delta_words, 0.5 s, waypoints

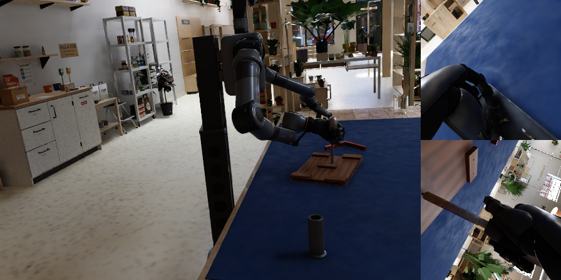R 486 436 1445, 58 32 -75, 78 4 62, 0, tips 66 96 78, 24 36 81, 6 31 71, -12 27 66. L 616 571 2174, 0 100 0, -89 1 47, 0, tips 17 -37 107, 25 -56 108, 6 -44 75, -13 -40 67. Base. Camera 576, -3 25 97, 99 11 0

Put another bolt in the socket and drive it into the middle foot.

R left 1 down 4 tipaway 0t501499501i500499493m500502492r500503494 L down 3t500500500i500500500m500500500r500500500 B500500500
